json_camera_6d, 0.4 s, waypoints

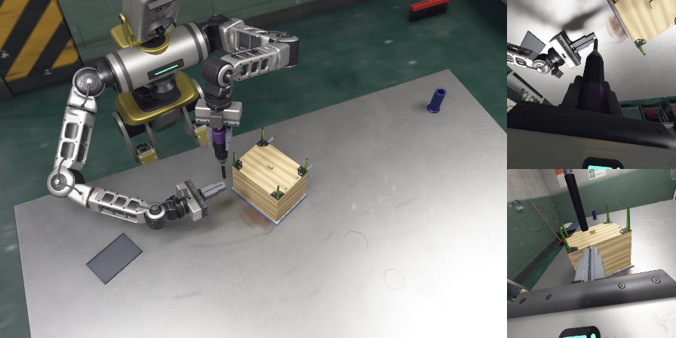R -97 53 1440, 85 -39 36, 53 70 -49, 2. L -89 -65 1271, -2 79 61, 99 9 -8, 34. Base. Camera 2148, -1 -57 -82
{"right": {"position": [-0.097, 0.053, 1.440], "rotation": [0.065, -0.602, -0.796, 0.525, 0.699, -0.486], "gripper": 0.002}, "left": {"position": [-0.089, -0.065, 1.271], "rotation": [0.124, -0.605, 0.787, 0.992, 0.092, -0.085], "gripper": 0.034}, "base": [0.000, 0.000, 0.000]}

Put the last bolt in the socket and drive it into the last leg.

{"right": {"position": [-0.097, 0.053, 1.440], "rotation": [0.065, -0.602, -0.796, 0.525, 0.699, -0.486], "gripper": 0.000}, "left": {"position": [-0.093, -0.057, 1.268], "rotation": [0.123, -0.599, 0.791, 0.992, 0.093, -0.084], "gripper": 0.024}, "base": [0.000, 0.000, 0.000]}
